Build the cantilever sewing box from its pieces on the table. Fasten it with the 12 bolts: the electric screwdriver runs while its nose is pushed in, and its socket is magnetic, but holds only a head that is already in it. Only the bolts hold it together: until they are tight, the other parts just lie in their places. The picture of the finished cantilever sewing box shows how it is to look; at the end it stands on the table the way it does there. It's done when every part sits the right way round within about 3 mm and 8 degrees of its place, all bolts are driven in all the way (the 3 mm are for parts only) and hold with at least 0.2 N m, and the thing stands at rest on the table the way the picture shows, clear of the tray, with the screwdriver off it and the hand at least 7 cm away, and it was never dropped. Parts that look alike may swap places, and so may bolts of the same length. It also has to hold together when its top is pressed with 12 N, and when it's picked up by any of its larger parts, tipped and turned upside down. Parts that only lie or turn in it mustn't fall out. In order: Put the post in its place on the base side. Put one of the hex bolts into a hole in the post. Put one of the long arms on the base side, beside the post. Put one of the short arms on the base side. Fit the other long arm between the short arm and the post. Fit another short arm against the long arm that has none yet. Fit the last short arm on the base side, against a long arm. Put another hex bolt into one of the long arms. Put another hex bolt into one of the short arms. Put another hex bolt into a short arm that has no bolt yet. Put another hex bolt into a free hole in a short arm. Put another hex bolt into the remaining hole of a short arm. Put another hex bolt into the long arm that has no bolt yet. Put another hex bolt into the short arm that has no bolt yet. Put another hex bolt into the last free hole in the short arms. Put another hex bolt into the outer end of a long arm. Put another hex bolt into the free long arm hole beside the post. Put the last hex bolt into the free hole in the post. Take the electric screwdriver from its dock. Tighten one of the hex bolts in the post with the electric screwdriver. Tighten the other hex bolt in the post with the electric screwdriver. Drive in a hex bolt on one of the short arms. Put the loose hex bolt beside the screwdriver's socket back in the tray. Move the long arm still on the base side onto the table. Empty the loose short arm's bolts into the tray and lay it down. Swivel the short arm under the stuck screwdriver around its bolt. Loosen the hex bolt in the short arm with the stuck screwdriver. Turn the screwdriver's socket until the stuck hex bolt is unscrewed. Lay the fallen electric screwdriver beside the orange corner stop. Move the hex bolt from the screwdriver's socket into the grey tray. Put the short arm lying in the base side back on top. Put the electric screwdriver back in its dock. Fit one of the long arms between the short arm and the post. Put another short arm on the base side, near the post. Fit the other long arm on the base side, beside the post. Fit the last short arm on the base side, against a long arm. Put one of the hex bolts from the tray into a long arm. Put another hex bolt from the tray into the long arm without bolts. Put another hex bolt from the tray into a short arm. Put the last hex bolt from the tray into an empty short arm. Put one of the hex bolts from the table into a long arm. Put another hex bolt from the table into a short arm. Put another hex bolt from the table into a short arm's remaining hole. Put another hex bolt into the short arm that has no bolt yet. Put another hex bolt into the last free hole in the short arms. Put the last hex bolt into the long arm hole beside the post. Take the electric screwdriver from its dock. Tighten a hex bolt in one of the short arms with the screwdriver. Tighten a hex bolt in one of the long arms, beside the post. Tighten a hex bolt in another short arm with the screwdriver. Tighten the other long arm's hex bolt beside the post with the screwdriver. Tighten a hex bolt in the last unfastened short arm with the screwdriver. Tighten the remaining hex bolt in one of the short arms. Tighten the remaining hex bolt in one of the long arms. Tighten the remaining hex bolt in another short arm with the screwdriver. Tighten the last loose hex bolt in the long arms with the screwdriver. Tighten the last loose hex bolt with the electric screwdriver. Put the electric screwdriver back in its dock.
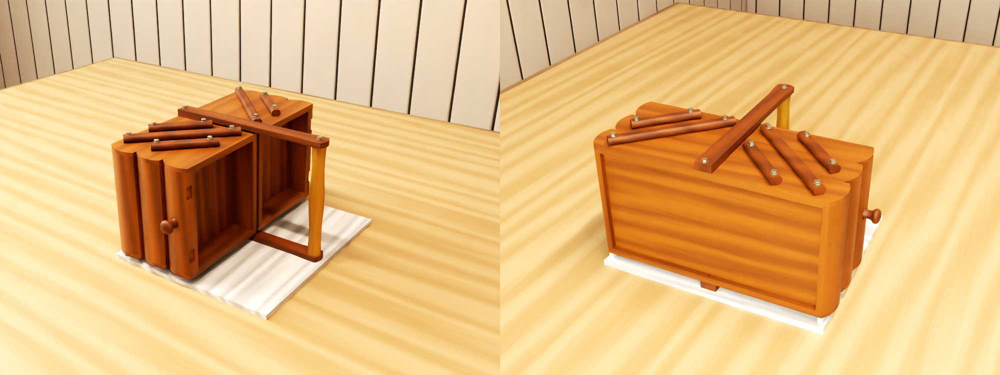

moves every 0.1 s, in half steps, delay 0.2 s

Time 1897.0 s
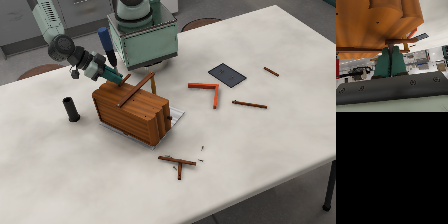C544 R441685486573567510486500599010e376591537

R499502496500464500500
R500502497500466500500
R499502496500464503500
R500502494500464503500
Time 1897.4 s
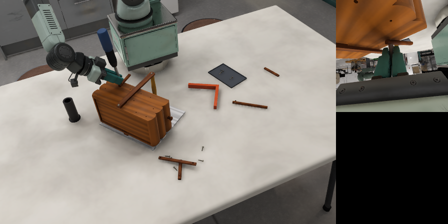C544 R441685486568567530459500591010e379595528

R500500494499464501500
R502500496499462501500
R504500496500462500500
R504500496501464501500
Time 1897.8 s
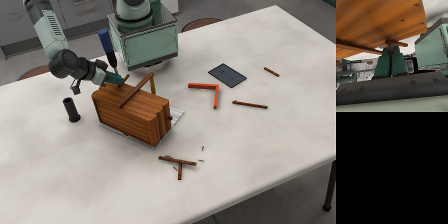C544 R441685486556568547435501576010e384597519

R503500497503464503500
R503500497501464501500
R504500496501464501500
R504500496500462503500
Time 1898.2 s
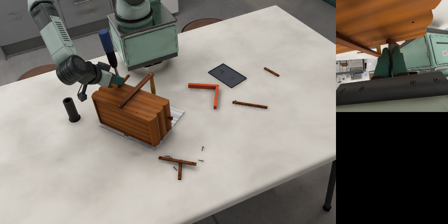C544 R441685485541568561417501555010e389600511

R503500497500462503500
R504500496501464501500
R504500496501464501500
R506500497500470503500
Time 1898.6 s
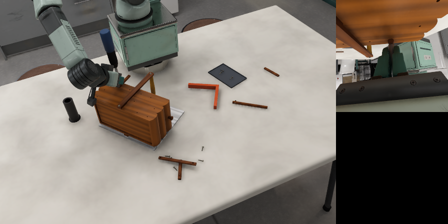C544 R441685485523568570404502530010e395601505

R506500497500484503500
R506500497500498503514
R503500497500500503512
R503500497
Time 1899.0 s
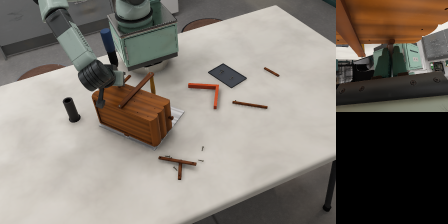C544 R441685485513568572401502516013e398602502

hold
R500500500501508501500
R501500501501522501500
R500500500500534500500
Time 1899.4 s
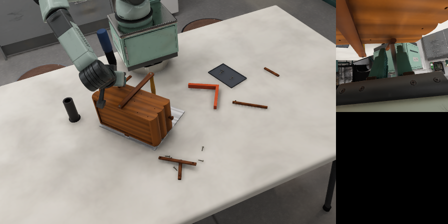C544 R441685485513568572402501518022e398602502

R500500500500538500500
R500500500500538500500
R500500500500538500500
R500500500500538500500
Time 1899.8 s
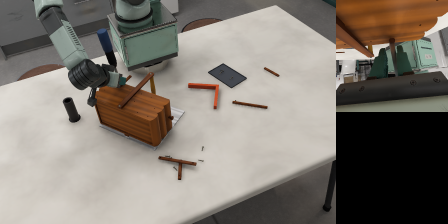C544 R441685485532568566410500543022e393600507

R500500500500536500500
R500500500500536500500
R500500500500538500500
R500500500499538499500
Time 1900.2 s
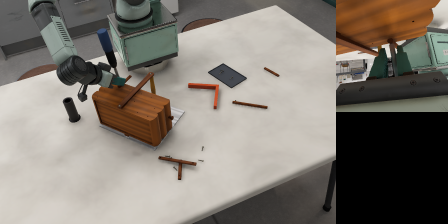C544 R441685485549568555426500567022e387598514

R500500500499538499500
R500500500500538500500
R500500500500536500500
R500498500500536500500
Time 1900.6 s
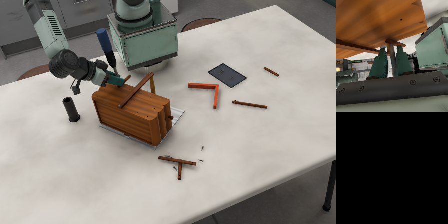C544 R441685485563568538448500585022e382595523

R500498500500536500500
R500500500500536500500
R500500500500536500500
R500500500500538500500
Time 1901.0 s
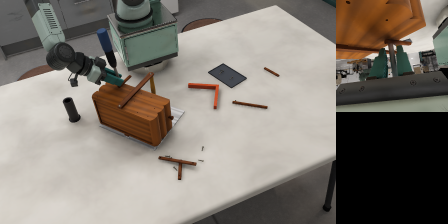C544 R441685485571568520473500596022e379592531

R500500500500538500500
R499500499500536500500
R499500499500536500500
R500500500500538500500
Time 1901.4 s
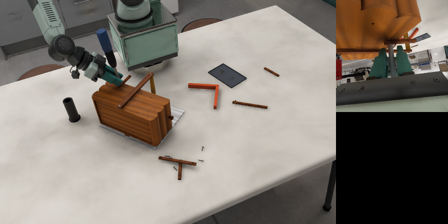C544 R441685485573568499501500600022e376589540

R500500500500536500500
R500500500499536501500
R500498500499538501500
R500500500500538500500
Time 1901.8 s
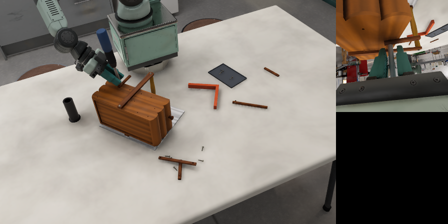C544 R441685485570568479529500596022e375587548

R500500500499536499500
R500500500499530499500
R499500501
hold
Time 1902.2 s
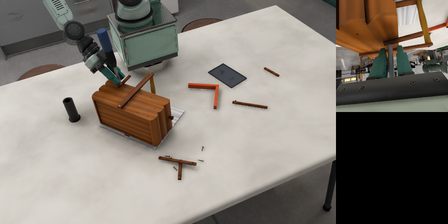C544 R441685485562568461554500584022e372588556

R500500500500500500500
hold
hold
hold
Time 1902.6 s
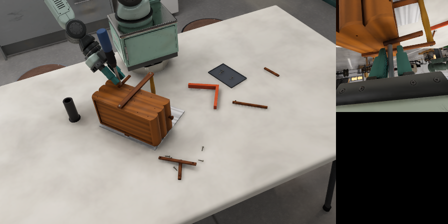C544 R441685485561568460555500584022e372588557

hold
hold
hold
hold
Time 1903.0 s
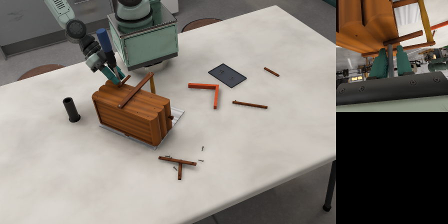C544 R441685485562568460555500584022e372588556

hold
hold
hold
hold
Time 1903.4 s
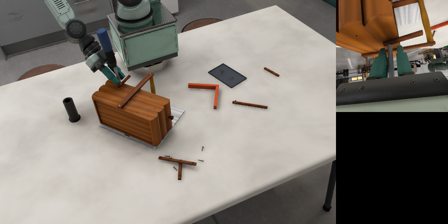C544 R441685485562568460555500584022e372588556

hold
hold
hold
hold
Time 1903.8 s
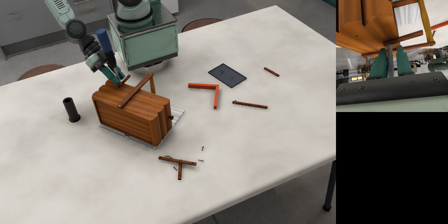C544 R441685485562568460555500584022e372588556

R496500498
R493500498
R494500500
R497498500
